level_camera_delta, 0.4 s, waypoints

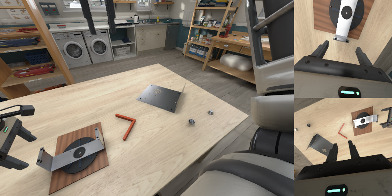R -102 31 289, -1 100 -1, -90 -1 -44, 34. L -390 351 151, 4 100 2, 46 0 -89, 86. Base. Head -31 40. Camera 509, 0 64 77, 100 0 0

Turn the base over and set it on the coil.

R593582577496522501500 L495468481499501501500 B500500500
